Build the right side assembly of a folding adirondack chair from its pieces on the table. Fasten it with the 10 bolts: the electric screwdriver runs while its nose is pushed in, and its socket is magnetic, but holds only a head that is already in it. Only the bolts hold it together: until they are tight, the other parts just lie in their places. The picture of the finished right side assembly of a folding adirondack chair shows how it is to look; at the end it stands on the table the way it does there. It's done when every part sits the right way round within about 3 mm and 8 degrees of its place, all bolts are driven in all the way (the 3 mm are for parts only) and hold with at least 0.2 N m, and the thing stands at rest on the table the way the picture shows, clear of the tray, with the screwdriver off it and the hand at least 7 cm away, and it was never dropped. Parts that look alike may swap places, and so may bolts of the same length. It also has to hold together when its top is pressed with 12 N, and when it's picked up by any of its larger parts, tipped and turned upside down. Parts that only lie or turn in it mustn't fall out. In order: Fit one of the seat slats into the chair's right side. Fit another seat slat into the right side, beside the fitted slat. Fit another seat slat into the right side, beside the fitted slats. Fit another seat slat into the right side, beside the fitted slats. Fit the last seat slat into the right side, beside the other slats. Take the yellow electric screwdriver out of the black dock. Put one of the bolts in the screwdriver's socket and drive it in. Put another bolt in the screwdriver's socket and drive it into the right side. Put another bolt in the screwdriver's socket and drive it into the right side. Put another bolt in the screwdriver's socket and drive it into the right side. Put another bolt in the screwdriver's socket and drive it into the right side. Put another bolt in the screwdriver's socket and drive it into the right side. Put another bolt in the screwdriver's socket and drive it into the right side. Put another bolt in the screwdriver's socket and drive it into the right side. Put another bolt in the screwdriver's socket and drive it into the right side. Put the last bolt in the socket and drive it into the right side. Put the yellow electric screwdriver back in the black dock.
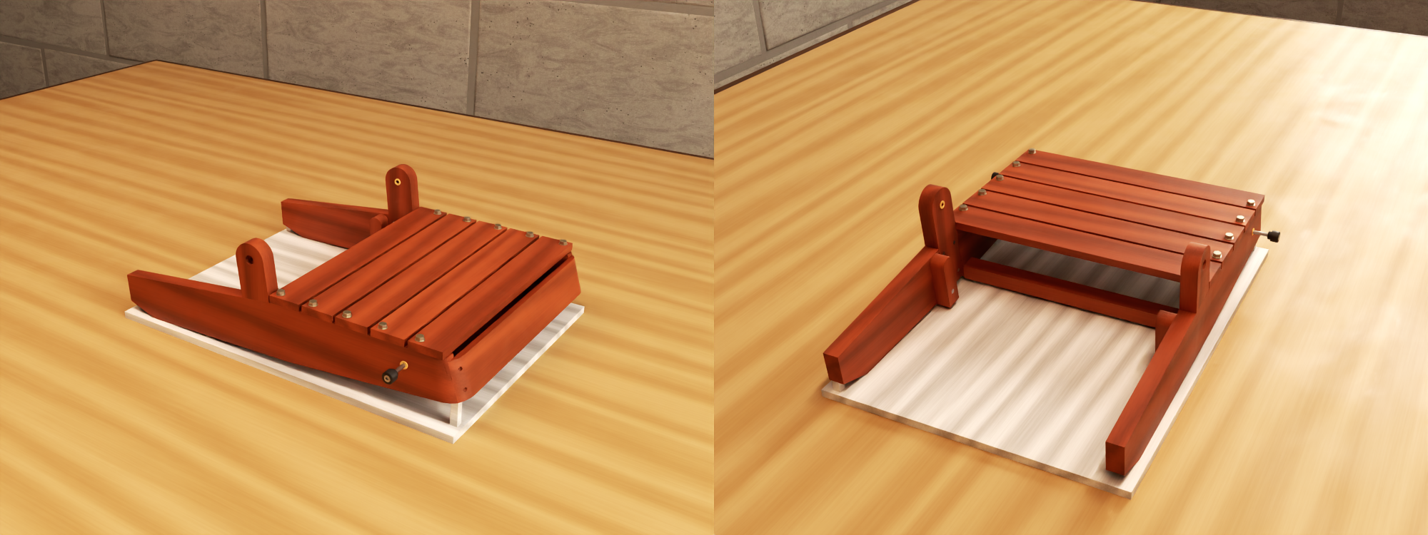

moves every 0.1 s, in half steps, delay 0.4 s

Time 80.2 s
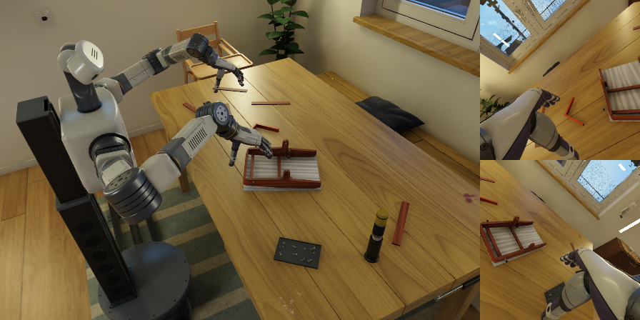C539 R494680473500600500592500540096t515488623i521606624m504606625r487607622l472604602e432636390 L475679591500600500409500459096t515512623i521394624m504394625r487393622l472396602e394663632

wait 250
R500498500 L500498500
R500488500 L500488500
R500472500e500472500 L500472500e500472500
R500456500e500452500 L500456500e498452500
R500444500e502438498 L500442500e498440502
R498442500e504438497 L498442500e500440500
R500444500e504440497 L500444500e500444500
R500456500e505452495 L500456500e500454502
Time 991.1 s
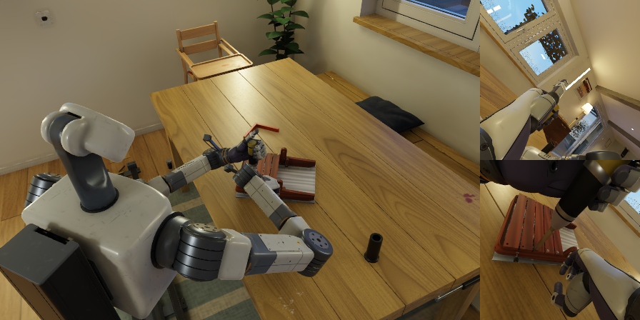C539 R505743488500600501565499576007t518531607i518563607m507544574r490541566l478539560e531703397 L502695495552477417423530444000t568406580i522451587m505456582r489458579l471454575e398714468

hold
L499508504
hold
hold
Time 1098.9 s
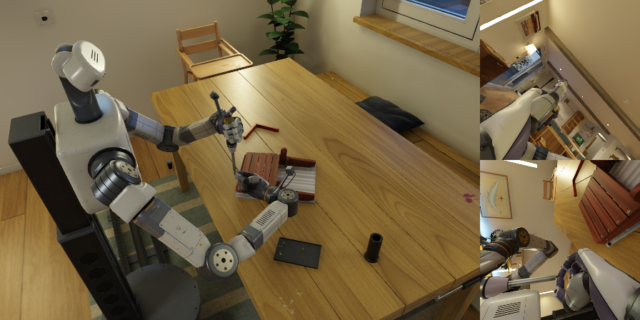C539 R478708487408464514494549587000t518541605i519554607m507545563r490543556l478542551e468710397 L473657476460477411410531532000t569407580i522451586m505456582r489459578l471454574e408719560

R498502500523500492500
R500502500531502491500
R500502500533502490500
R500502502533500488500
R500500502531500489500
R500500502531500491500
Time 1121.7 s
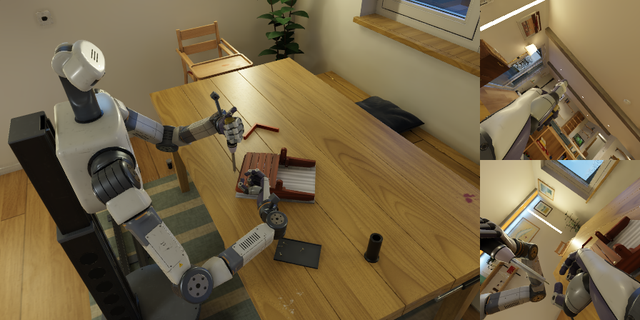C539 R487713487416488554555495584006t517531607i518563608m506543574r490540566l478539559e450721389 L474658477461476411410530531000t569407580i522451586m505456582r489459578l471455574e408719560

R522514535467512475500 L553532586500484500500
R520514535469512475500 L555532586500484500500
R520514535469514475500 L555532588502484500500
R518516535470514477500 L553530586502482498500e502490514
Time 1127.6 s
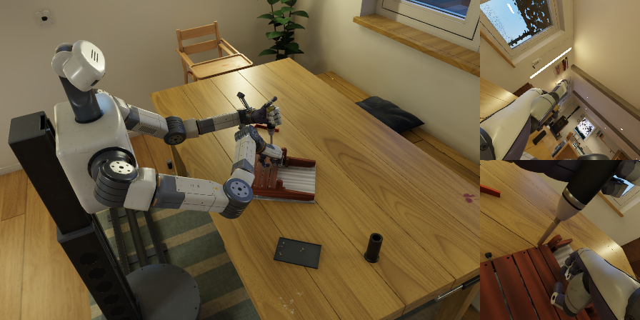C539 R515744535500600500594500535006t517532607i518563608m506543574r490540566l479539559e481695442 L515691543501476403406532491000t569407580i522451586m505457581r489459578l471455574e414712564

hold
hold
hold
hold
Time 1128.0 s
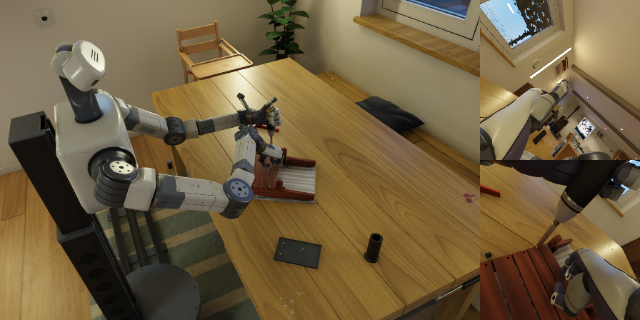C539 R515744535500600500594500535006t517532607i518563608m506543574r490540566l479539559e481695442 L515691543501476403406532491000t569407580i522451586m505457581r489459578l471455574e414712563

L500500500
L500502500
L502504500
L502504500
hold
L500500500
hold
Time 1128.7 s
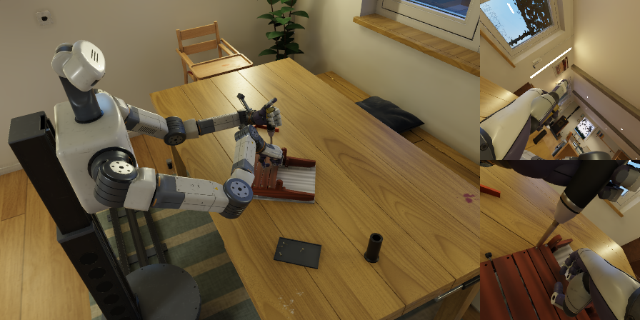C539 R515744535500600500594500535006t517532607i518563608m506543574r490540566l479539559e481695442 L515692543501476403406532491000t569407580i522451586m505457581r489459578l471455574e414712563

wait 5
L500500500
L500502498
L500502498
L500502498
L500502500
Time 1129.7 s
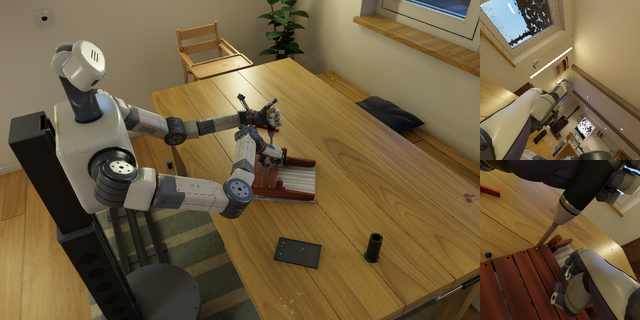C539 R515744535500600500594500535006t517532607i518563608m506543574r490540566l479539559e481695442 L515692543501476403406532491000t568407580i522451586m505457581r489459578l471455574e414712563

hold
L498500500
L498500498
L500502500
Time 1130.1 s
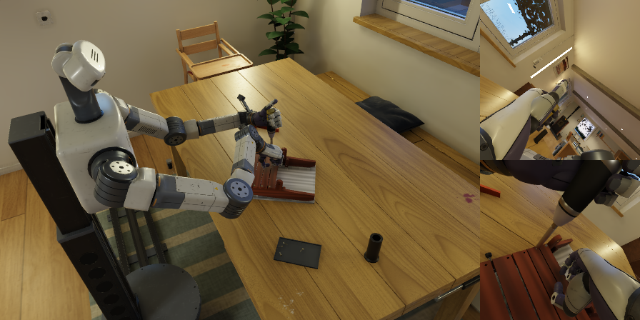C539 R515744535500600500594500535006t517532607i518563608m506543574r490540566l479539559e481695442 L515693542501476403406532491000t568407580i522451586m505457581r489459578l471455574e414712563

L502504500
L500504500
hold
L498506500
hold
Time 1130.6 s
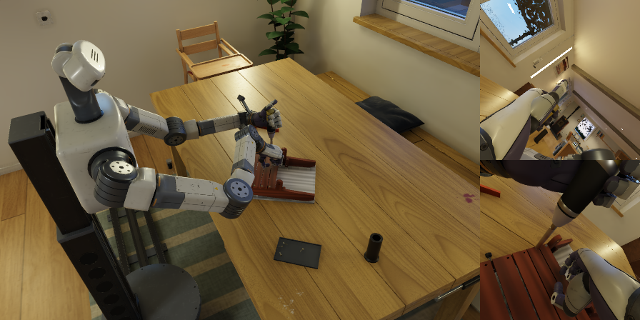C539 R515744535500600500594500535006t517532607i518563608m506543574r490540566l479539559e481695442 L515694542501476403406532491000t568407580i522451586m505457581r489459578l471455574e415712563

L500506500
L502506500
L502508502
hold
hold
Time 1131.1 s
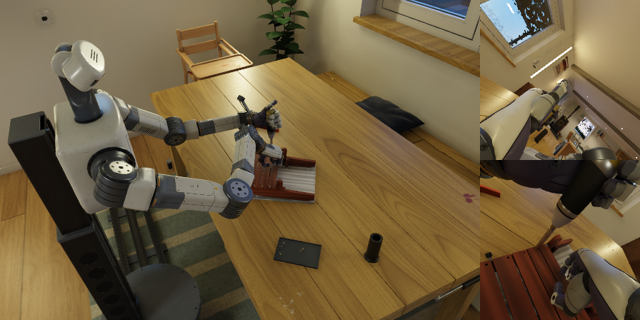C539 R515744534500600501594500535006t517532607i518563608m506543574r490540566l479539559e481695442 L515694542501477403406532491000t569407580i522451586m505457581r489459578l471455574e415712563

hold
hold
hold
hold
L500508502
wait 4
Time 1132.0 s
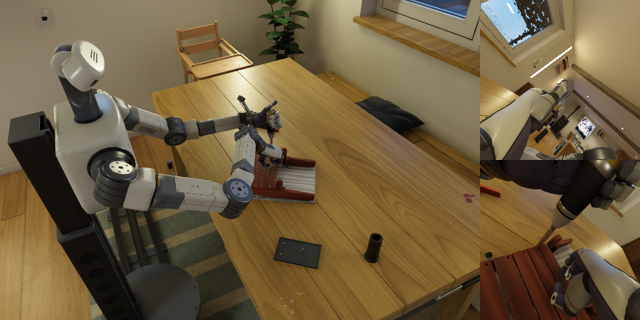C539 R515744534500600501594500535006t517532607i518563608m506543574r490540566l479539559e481695442 L515694542501477403406532491000t569407580i522451586m505457581r489459578l471455574e415712563

hold
L502508502
hold
L500508502
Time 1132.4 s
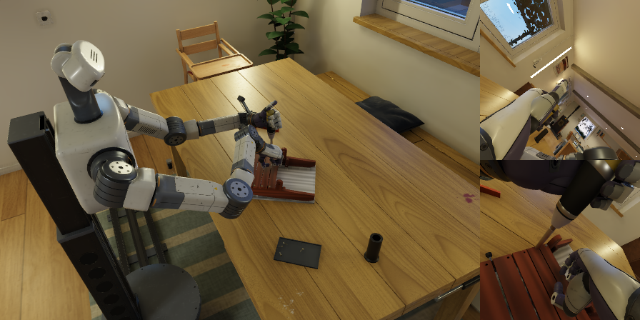C539 R515744534500600501594500535006t517532607i518563608m506543574r490540566l479539559e481695442 L515695542501477403406532491000t569407580i522451586m505457581r489459578l471455574e415712562

hold
L500508502
hold
hold
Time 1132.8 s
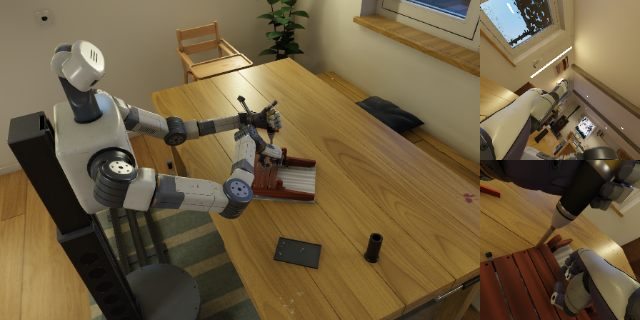C539 R515744534500600501594500535006t517532607i518563608m506543574r490540566l479539559e481695442 L515695542501477403406532491000t569407580i522451586m505457581r489459578l471456574e415712562

hold
hold
hold
hold
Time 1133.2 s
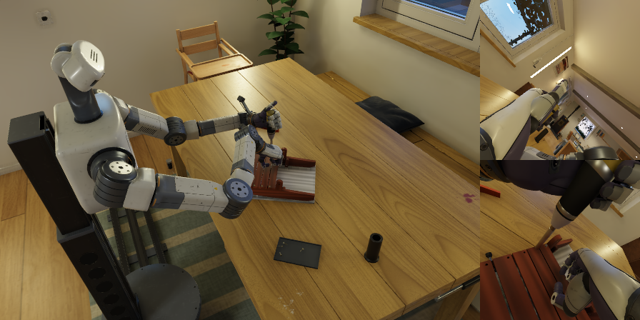C539 R515744534500600501594500535006t517532607i518563608m506543574r490540566l479539559e481695442 L515695542501477403406532491000t569407580i522451586m505457581r489459578l471455574e415712562

hold
hold
hold
hold
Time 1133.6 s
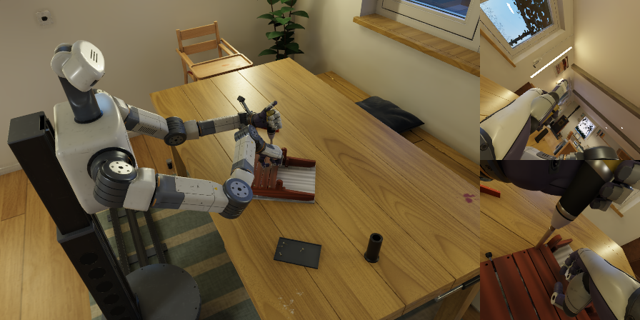C539 R515744534500600501594500535006t517532607i518563608m506543574r490540566l479539559e481695442 L515695542501477403406532491000t569407580i522451586m505457581r489459578l471455574e415712562

hold
hold
L500508502
hold
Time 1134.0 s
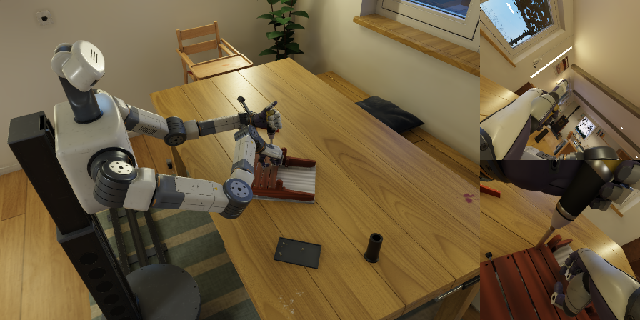C539 R515744534500600501594500535006t517532607i518563608m506543574r490540566l479539559e481695442 L515695542501477403406532491000t569407580i522451586m505457581r489459578l471455574e415712562

hold
hold
hold
hold
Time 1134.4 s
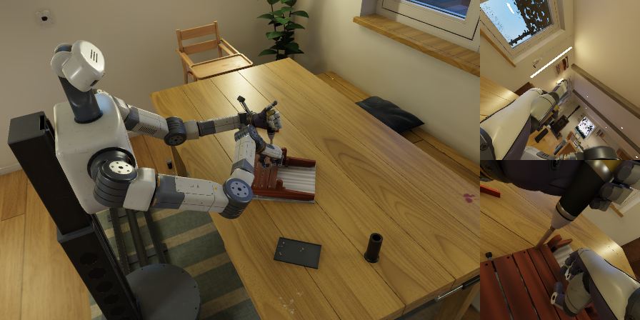C539 R515744534500600501594500535006t517532607i518563608m506543574r490540566l479539559e481695442 L515695542501477403406532491000t569407580i522451586m505457581r489459578l471455574e415712562

L502508502
hold
L500508502
hold
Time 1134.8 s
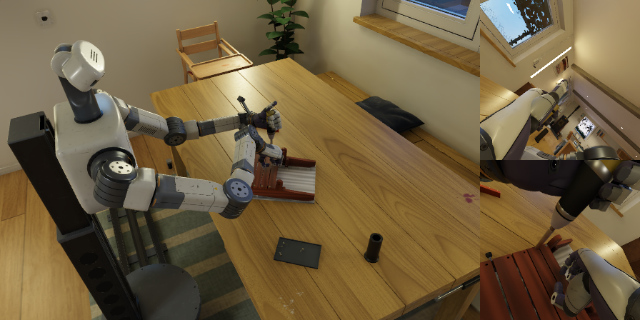C539 R515744534500600501594500535006t517532607i518563608m506543574r490540566l479539559e481695442 L515695542501477403406532491000t569407580i522451586m505457581r489459578l471455574e415712562

L500508502
hold
hold
hold
